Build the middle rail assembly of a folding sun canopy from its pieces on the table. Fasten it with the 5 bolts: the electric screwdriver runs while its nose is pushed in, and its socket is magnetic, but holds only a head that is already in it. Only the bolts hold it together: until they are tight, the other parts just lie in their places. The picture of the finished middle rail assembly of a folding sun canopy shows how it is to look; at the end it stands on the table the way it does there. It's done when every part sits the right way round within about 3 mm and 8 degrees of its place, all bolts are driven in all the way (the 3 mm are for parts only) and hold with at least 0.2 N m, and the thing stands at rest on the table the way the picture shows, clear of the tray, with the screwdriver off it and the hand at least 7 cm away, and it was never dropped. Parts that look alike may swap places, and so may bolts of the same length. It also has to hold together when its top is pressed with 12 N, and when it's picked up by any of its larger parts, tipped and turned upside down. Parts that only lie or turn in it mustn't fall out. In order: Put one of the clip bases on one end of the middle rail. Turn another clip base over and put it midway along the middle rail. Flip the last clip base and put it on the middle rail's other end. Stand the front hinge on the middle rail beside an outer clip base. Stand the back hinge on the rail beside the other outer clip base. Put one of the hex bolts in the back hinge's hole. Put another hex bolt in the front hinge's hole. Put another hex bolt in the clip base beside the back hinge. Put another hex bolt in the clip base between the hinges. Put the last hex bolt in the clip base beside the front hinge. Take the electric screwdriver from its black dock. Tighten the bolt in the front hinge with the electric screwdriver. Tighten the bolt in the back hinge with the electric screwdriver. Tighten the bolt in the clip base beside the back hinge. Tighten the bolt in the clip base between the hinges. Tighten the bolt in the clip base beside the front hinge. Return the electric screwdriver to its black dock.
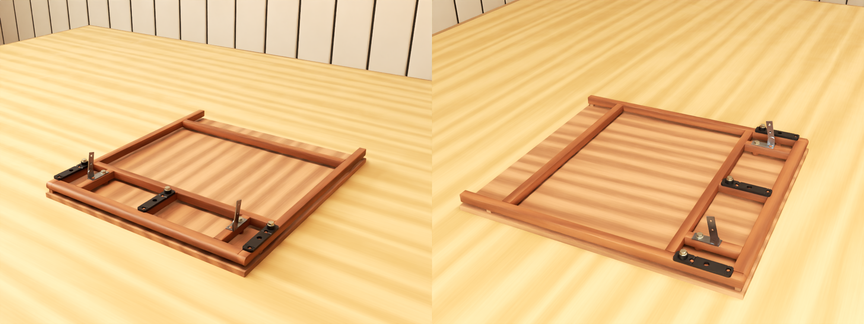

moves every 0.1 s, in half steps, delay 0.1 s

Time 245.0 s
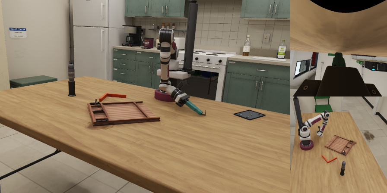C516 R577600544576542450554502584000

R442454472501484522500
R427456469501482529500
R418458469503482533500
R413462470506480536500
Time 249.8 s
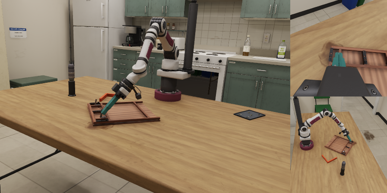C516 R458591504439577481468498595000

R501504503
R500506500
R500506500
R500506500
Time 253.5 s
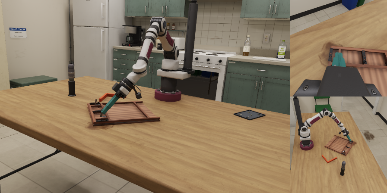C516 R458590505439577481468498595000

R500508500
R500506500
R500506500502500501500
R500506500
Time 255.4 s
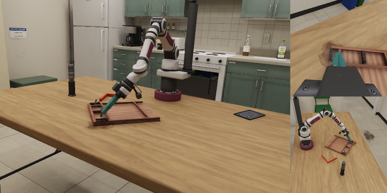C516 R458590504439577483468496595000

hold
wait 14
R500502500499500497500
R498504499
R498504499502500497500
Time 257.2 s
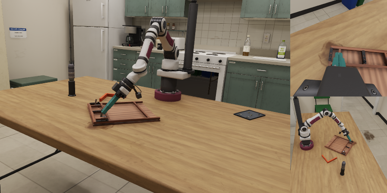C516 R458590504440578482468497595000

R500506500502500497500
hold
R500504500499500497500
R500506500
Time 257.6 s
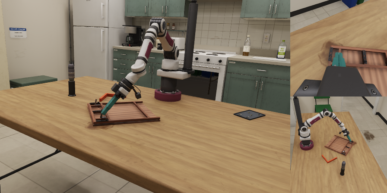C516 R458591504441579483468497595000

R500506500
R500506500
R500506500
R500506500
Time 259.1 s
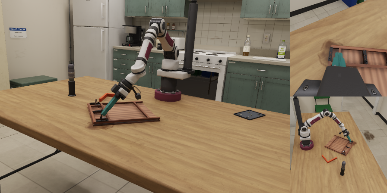C516 R458592504442579483468497595000

hold
hold
hold
R500494500
R502488501
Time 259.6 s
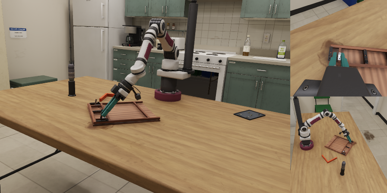C516 R458593504442580483468497595013

R507480504
R511470505
R508474502
R504488500
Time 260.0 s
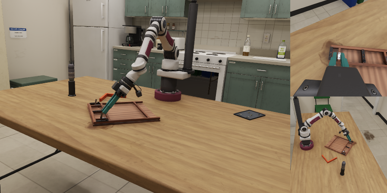C516 R459588505442580483468497595013

hold
hold
hold
hold
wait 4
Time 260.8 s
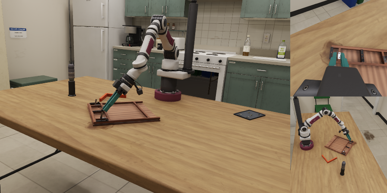C516 R460587505442580483468497595013

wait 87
R504498500500498500500
R510492499502496501500
R529488502506494499500
R555488503509490496505
R580492507515484495500
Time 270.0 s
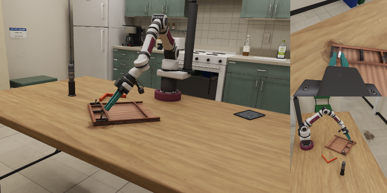C516 R463585505443580483466495594013

R599494511518480494503
R607496516519478493500
R610498520519476493500
R608498519519476493500
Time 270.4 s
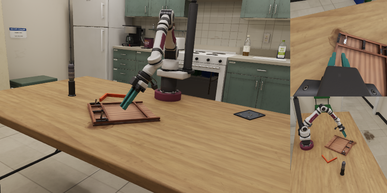C516 R482583507448584485453486587016

R606496518516478493500
R606496518516478493500
R606498518516478493503
R606498518516476493500
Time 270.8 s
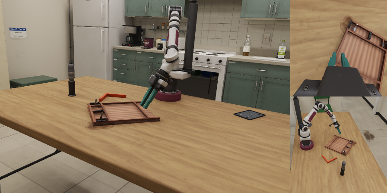C516 R505582510453587486438479575016

R608498519516476493500
R608500519516476493500
R608504519514476492500
R608504519514476492500
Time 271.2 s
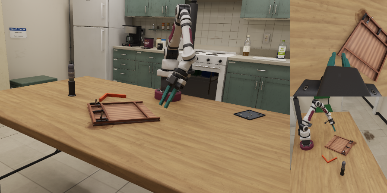C516 R527582514458590488425473561019

R607502521514476492503
R609502522514474492500
R610500520512474491500
R610498520512474491500
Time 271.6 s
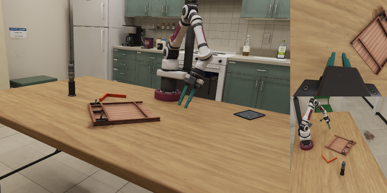C516 R550582517464593490415471543022

R609498522512476491500
R609498525512474491500
R607498528511474490503
R606498530511474490500
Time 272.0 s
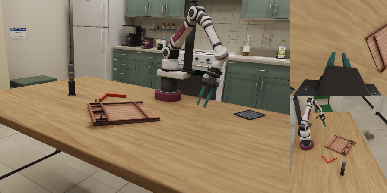C516 R573582522470595492407472524022

R603498528511474490500
R604498526509474489500
R605498524510474487500
R606500525510474487500
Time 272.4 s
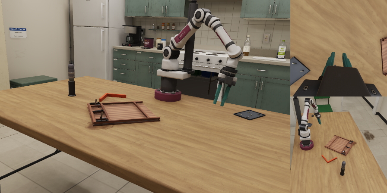C516 R595581527476597493403477504025

R608502526509472489503
R608508526509472489500
R607512528509472489503
R605518527507472488500
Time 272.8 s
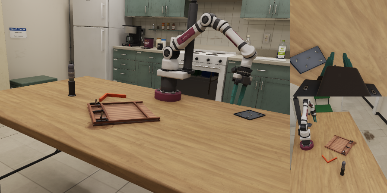C516 R618582532484599496403483483028

R605524527506472487500
R599530526506472487500
R593532524506474487500
R575528523506478490500
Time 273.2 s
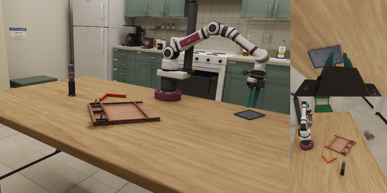C516 R640587538491600498408491463029

R553522516504484490504
R531514510501492494500
R514506504
R504502500501498498497
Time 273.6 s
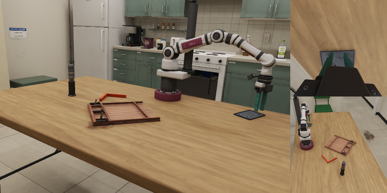C516 R652591541496600501412497452033

hold
hold
hold
hold
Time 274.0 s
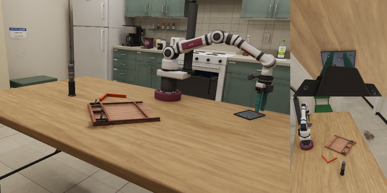C516 R652592541496600501413497451030

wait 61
R498496503500502500500
R499490506502504501495
R496486518510510504500
R490488536518520504490
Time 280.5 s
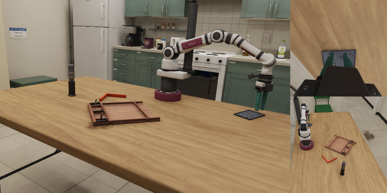C516 R652590542496600502412498453030

R485500552528530508500
R481518566538536511496
R484532565538534511500
R489538552531528510500
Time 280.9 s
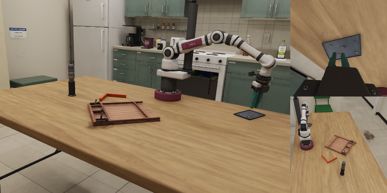C516 R648592554493597525403500474016

R491532534522520506500
R494522517512510503500
R498512508
hold
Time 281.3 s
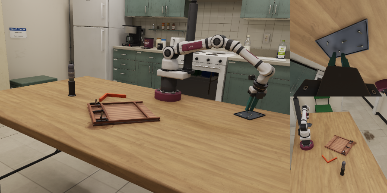C516 R647598560493592539401499486016

hold
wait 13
R500500500500502500500
R498502499
R498504499500502500500
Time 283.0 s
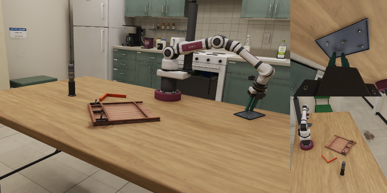C516 R647599560494592539401499486016

R498504499
R498504499500502500500
R498506499
R499506497
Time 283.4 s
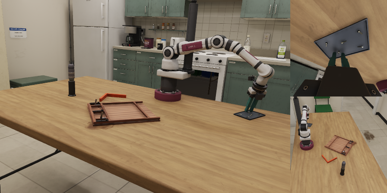C516 R646599560494592539401499488016

R501506498
R500506500500500500494
hold
hold
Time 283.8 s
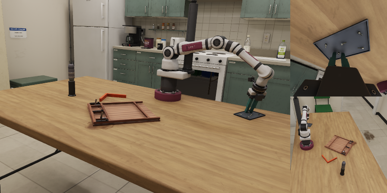C516 R646601560494592539401499488016

hold
R499502502500500500490
hold
hold
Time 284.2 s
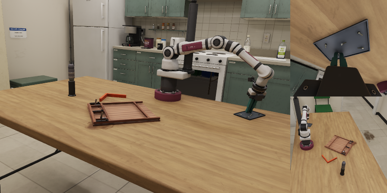C516 R646601560494592539401499488006

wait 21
R502500501500502500500
R502496501500504500500
R504488500500512500500
R512480500500528500500
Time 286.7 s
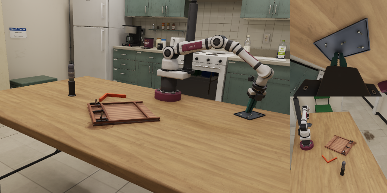C516 R646600560495592539400499491006

R516480500500544500500
R521486501500556500500
R521494501500560500500
R518502502500556500500
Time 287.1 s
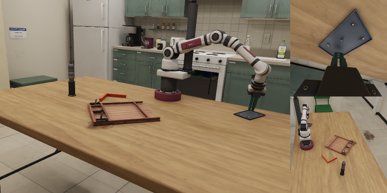C516 R650597561508592538403499525006

R514510499500544500500
R510512499501526498500
R504510500501512498500
R502506501500504500500
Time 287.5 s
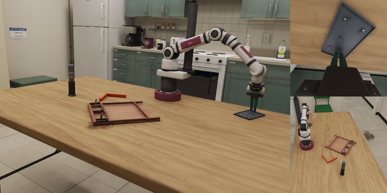C516 R652599561519592534414499550006

hold
hold
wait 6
R499506502
R499512502
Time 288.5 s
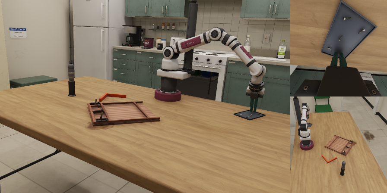C516 R652599561519592534414499551006

hold
R500502500500500500514
R500500500500500500510
hold
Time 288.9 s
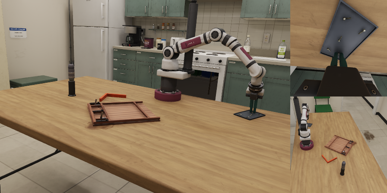C516 R652601562519592534414499551006

hold
hold
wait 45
R500498500
R500492500506498499500
